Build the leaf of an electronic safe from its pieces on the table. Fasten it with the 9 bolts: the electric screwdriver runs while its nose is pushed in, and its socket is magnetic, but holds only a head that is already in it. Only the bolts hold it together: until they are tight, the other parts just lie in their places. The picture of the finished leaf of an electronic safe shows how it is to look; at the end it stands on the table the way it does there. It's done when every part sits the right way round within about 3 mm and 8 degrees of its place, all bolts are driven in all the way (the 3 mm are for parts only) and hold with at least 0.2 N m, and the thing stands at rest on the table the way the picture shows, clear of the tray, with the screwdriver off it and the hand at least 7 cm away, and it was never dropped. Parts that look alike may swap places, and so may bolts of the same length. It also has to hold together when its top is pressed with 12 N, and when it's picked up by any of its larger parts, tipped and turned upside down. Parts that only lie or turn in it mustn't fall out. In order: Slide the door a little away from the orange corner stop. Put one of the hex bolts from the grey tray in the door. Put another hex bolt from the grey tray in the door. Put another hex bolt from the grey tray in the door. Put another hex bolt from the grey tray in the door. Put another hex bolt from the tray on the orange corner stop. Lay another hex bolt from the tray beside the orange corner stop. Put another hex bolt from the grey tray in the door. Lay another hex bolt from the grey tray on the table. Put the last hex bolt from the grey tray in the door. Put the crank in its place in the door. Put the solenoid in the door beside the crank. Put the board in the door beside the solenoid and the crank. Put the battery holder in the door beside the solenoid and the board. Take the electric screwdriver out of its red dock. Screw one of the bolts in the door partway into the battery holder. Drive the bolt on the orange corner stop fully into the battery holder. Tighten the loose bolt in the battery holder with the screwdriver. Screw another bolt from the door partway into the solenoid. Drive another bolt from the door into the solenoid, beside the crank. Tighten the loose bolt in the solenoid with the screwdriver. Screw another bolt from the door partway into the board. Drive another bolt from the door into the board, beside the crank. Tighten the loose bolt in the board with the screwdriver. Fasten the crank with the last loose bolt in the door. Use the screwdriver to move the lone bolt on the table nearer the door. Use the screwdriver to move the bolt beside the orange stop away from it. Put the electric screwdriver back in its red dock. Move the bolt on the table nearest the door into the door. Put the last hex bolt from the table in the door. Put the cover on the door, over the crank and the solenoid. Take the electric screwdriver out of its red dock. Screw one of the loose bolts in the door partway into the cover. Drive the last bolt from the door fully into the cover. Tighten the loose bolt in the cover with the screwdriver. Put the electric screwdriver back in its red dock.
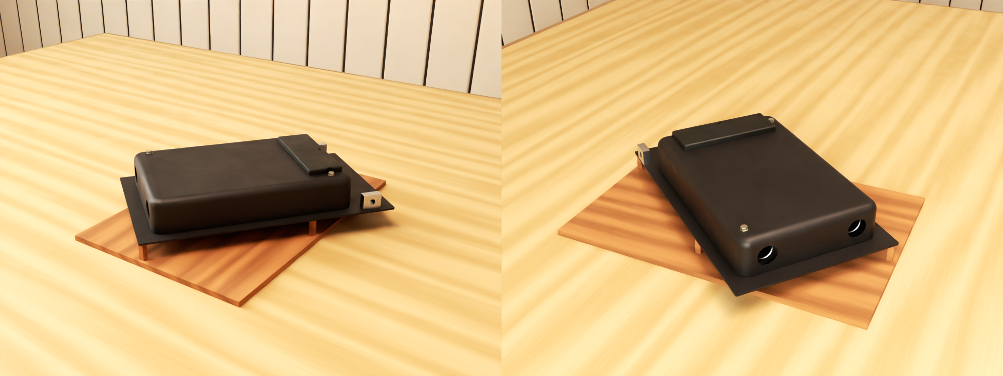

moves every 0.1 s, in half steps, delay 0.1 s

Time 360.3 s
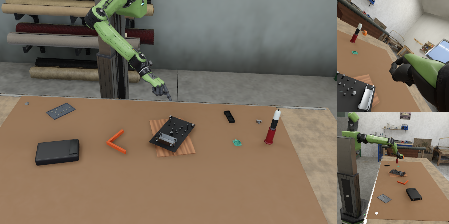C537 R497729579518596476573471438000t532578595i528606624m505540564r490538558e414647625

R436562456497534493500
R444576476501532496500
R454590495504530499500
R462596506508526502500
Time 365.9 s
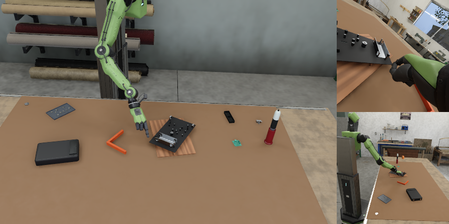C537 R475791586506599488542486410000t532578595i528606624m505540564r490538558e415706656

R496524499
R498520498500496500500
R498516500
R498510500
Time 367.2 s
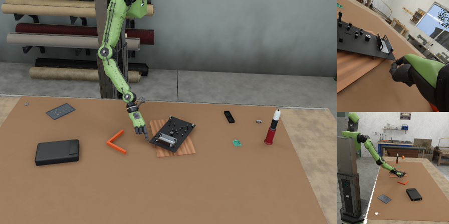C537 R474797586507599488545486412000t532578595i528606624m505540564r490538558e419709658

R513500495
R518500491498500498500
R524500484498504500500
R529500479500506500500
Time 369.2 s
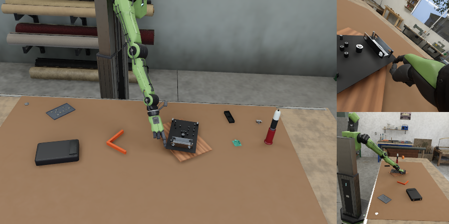C537 R500794576505600495529494404000t532578595i530613619m505540564r490538558e464699651

Ri504502499
Ri503502499
Ri503501500
hold
Ri502500500
Ri502500500
hold
Ri502501500
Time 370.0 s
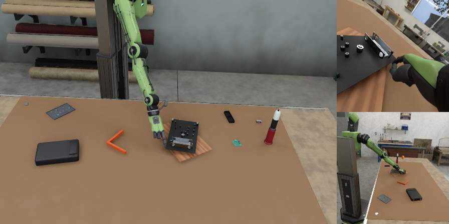C537 R500794576505600495529494404000t532578595i530610621m505540564r490538558e464699651

hold
Ri502502499
Ri502503498
Ri501503498
Ri501502498
hold
hold
hold
Ri502503499
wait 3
Ri502504499
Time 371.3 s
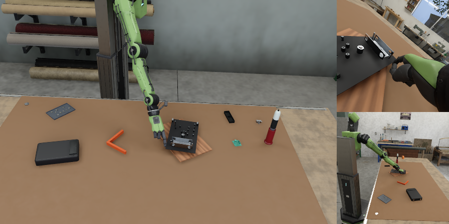C537 R500794576505600494529493405000t532578595i529608622m505540564r490538558e464699651

hold
Ri501503499
Ri502504499
hold
Ri502505498
hold
Ri502505498
hold
Ri502506498
Ri502506497
Ri502505498
Ri502505497
Ri502506497
Ri502507497
Ri502507497
hold
hold
hold
Ri502507497
hold
hold
Ri503508496
hold
hold
Ri502507497
hold
Ri501507497
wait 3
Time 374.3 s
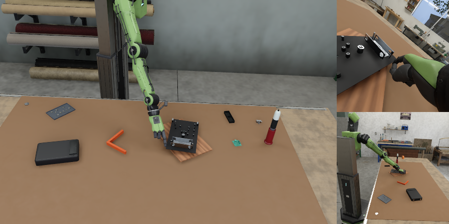C537 R500794576505600494529493405000t532578595i529610621m505540564r490538558e464699651

hold
Ri501507498
hold
hold
Ri502507496
Ri502506497
Ri502507496
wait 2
Ri501506497
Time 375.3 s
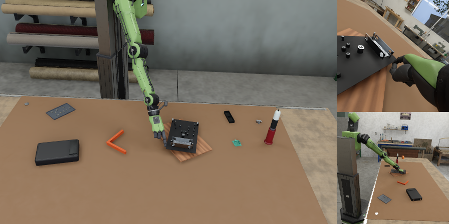C537 R500794576505600494529493405000t532578595i529610621m505540564r490538558e464699651

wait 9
Ri501506498
hold
hold
hold
hold
hold
hold
hold
Ri502506497
hold
hold
Ri501505497
hold
Re498498498
R499490496502506500500i501504498
R501482496512518502500i501504499
R501474496518528504500
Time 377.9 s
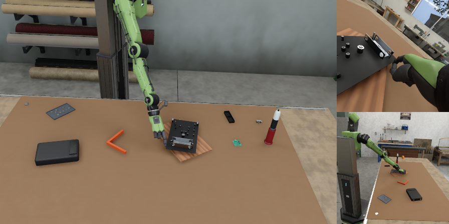C537 R501794576505600495528494404000t532578595i529610621m505540564r490538558e465698650

R502472500519530506500i500503499
R498480498513524507500i499498501
R498482489503514505500i499496502
R492484488495508503500
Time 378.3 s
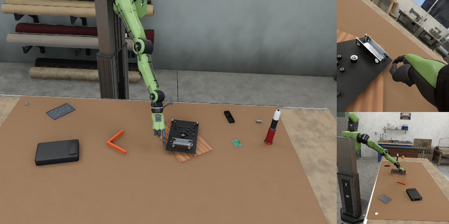C537 R501788576502600506510506401000t532578595i529613620m505540564r490538558e470692648

R490482490492504500500
R489482494490498498500
R492480500488492498500
R494478511488490498500
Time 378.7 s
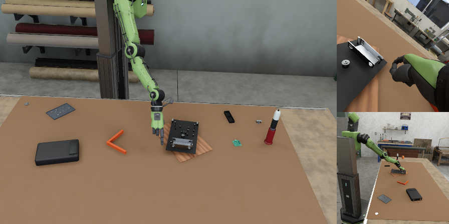C537 R499785573501600502507502400000t532578595i529610622m505540564r490538558e458700650

R494476521489488496500
R495476534491486496500
R497480536493488496500
R501490523
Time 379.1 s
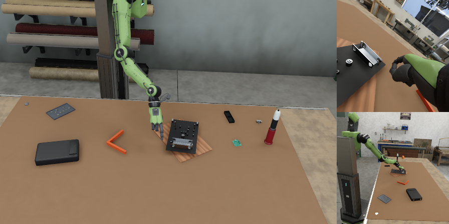C537 R498780577503600494515493401000t532578595i529610622m505540564r490538558e442706653

R502498509
hold
R502502500
hold
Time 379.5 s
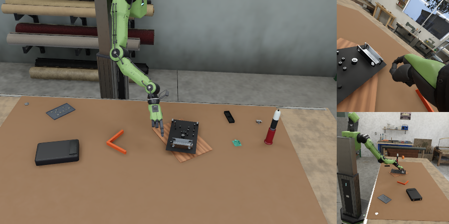C537 R498779580505600492517492402000t532578595i529610622m505540564r490538558e437707654

hold
hold
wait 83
R498498500
R480488498496504497500
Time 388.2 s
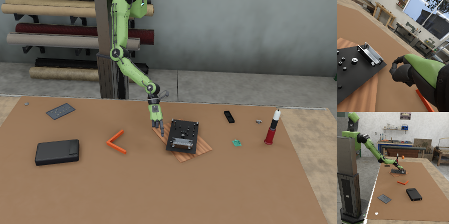C537 R498779580505600492517492402000t532578595i529610622m505540564r490538558e438707654

R460476496495510493500
R442464494492516490500
R435456497493518486500
R437452507493516484500
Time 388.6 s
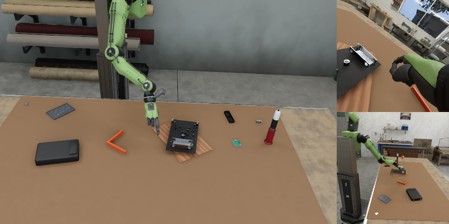C537 R489773578509599488509487401000t532578595i529610622m505540564r490538558e423704651

R443452521493514484500
R454454535497512483500
R466458548499510484500
R473462562503508484500
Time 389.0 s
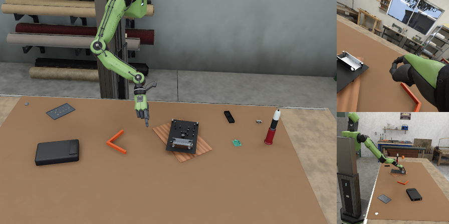C537 R479764582518597483498483402000t532578595i529610622m505540564r490538558e409695648

R475466572506506483500
R477474581510504484500
R480482586513504486500
R483488580512502490500
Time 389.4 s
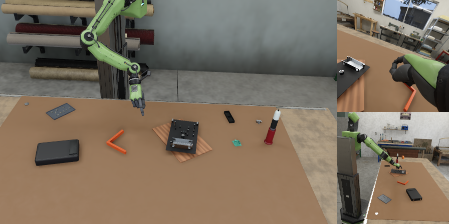C537 R474756595529595485492487401000t532578595i529610622m505540564r490538558e398680643

R484490568512502492500
R489494543
R494500517
hold
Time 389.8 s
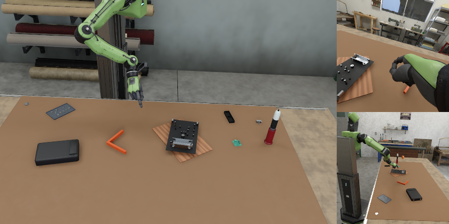C537 R472753609534594492490495401000t532578595i529610622m505540564r490538558e395671639

hold
R498502502500500500500
hold
R505500503500498500500 B500500509
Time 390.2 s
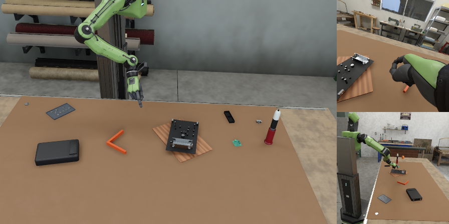C537 R471753609534594492490495401000t532578595i529610622m505540564r490538558e395671639

R523500507500494500500 B500500524
R550500515498490500500 B500500543
R569500522498488500500 B500500558
R571500528498486499500 B500500567
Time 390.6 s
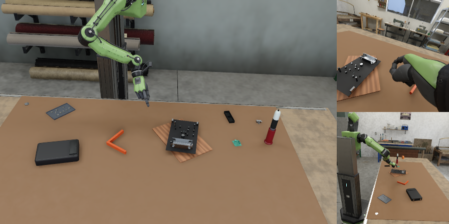C537 R484754613535594495499495400000t532578595i529610622m505540564r490538558e402677640

R555500526500488500500 B500500567
R527498514 B500500562
R496498498501500498500 B500500551
R473498482501506498500 B500500534
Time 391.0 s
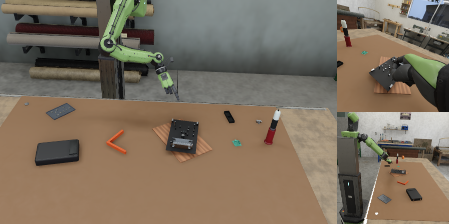C537 R520754632534594504525494403000t532578595i529610622m505540564r490538558e425691644

R451498465500512500500 B500500515
R440498455500514500500
R444498461502512501500
R461500476502508501500
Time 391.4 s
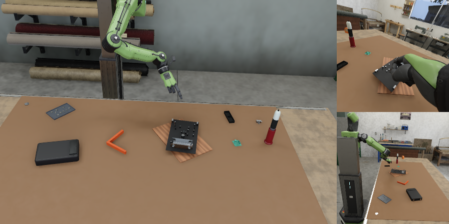C537 R519753631535594504525494403000t532578595i529610622m505540564r490538558e431679637

R481500489500506500500
hold
hold
hold
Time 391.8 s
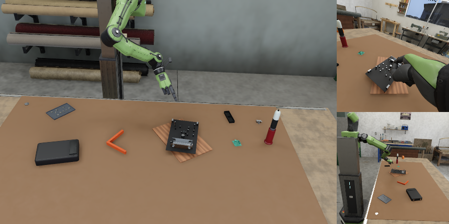C537 R514753627535594503520495402000t532578595i529610622m505540564r490538558e432671633

hold
hold
hold
hold
B497500500
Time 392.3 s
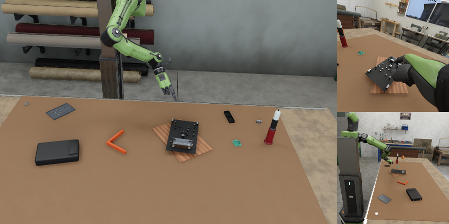C537 R514753627535594503520495402000t532578595i529610622m505540564r490538558e432671633

B492500500
B484500500
B477500500
B470500500
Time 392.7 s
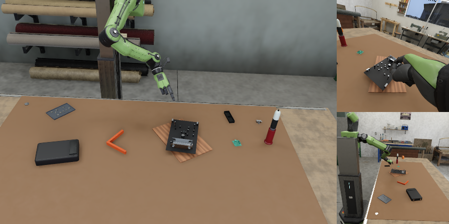C537 R510753627535594503520495402000t532578595i529610622m505540564r490538558e429671633

B464500500
B458500500
B453500500
B447500500
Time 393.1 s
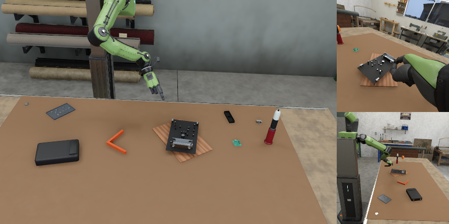C537 R491753628535594503520495402000t532578595i529610622m505540564r490538558e409671633

B442500500
B437500500
B434500500
B430500500
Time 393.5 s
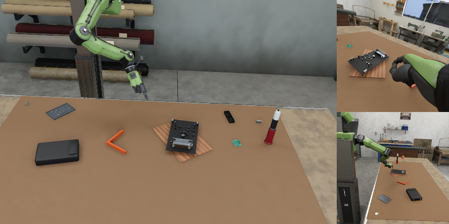C537 R469753628535594503520495402000t532578595i529610622m505540564r490538558e391671634

B427500500
B426500500
B425500499
B423500499
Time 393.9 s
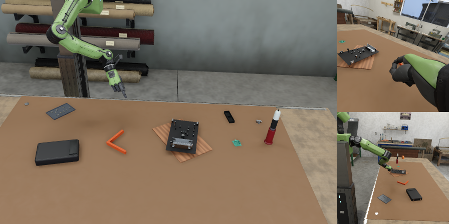C537 R435753629535594503520495402000t532578595i529610622m505540564r490538558e354671634

B422500500
B423500500
B425500500
B426500500
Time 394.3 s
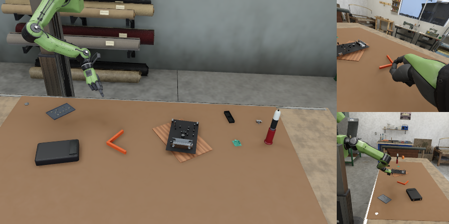C537 R407753629535594503520495402000t532578595i529610622m505540564r490538558e329671635

B428500500
B431500500
B436500500
B439500500
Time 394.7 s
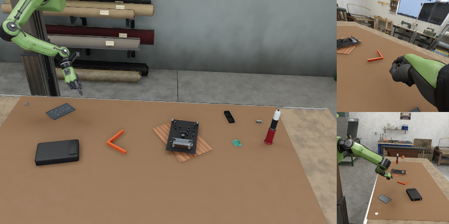C537 R378753630535594503520495402000t532578595i529610622m505540564r490538558e300671636

B444500500
B449500500
B455500500
B460500499
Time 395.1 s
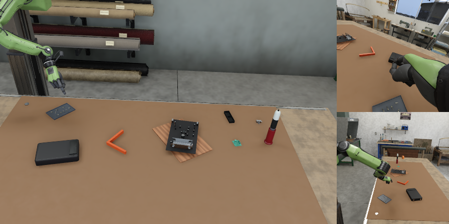C537 R353753631535594503520495402000t532578595i529610622m505540564r490538558e271671636

B466500500
B473500500
B480500500
B487500500
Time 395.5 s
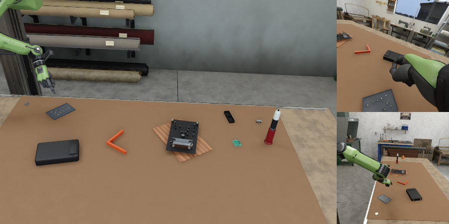C537 R342753631535594503520495402000t532578595i529610622m505540564r490538558e261671636

hold
hold
hold
hold
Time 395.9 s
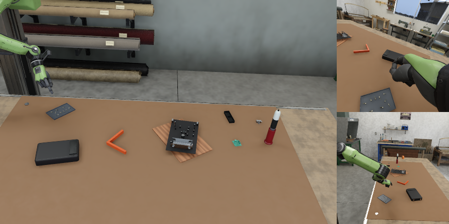C537 R340753631535594503520495402000t532578595i529610622m505540564r490538558e258671637

hold
hold
hold
hold
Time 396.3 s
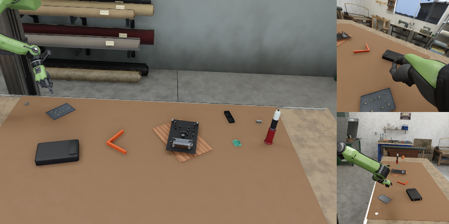C537 R340753631535594503520495402000t532578595i529610622m505540564r490538558e258671637

hold
hold
hold
hold
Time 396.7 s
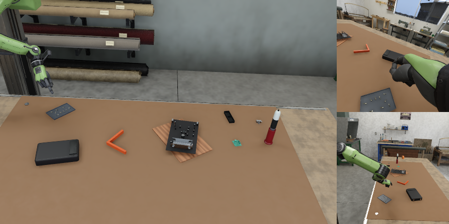C537 R340753631535594503520495402000t532578595i529610622m505540564r490538558e258671637

hold
hold
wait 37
R500504500
R500514500e500516500
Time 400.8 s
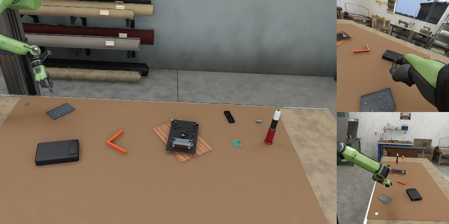C537 R340754631535594503520495402000t532578595i529610622m505540564r490538558e258671637

R500530500e501528498
R499544502e502540497
R499554502e501552498
R499562502e501560498
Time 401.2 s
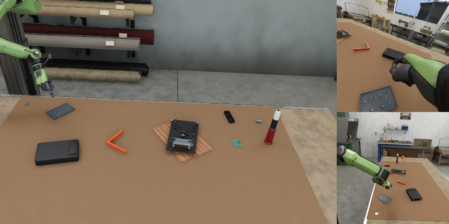C537 R340762631535594503520495402000t532578595i529610622m505540564r490538558e258680637

R500566500e504566497
R502570501e507568492
R501572503e511568488
R501568503e515562481
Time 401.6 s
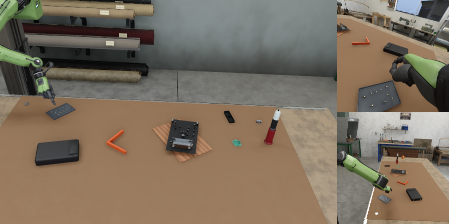C537 R340774631534594504521497402000t532578595i529610622m505540564r490538558e256691639

R501562503e521552475
R503552504e523542472
R501542503e524530470
R501526503e524516470
